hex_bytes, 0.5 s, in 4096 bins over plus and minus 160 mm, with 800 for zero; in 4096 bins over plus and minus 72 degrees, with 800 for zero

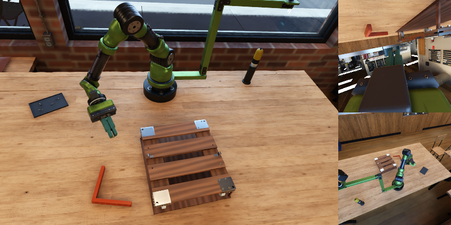R -152 670 485, 50 36 -79, 84 0 54, 6. Camera 778, 6 74 67, 100 -8 0

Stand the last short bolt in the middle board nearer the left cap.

686ACEAEE51E69B748FFF
